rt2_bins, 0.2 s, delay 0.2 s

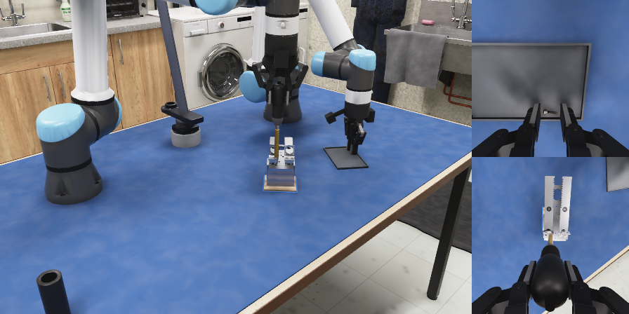R 438 -19 274, -4 3 -100, 71 71 -1, 35. L 439 335 28, 0 0 -100, -81 58 0, 25. Camera 1119 -760 592, -68 59 -44, 66 75 -1

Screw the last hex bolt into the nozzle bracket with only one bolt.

0 128 128 128 128 128 128 255 128 128 128 128 128 128 180
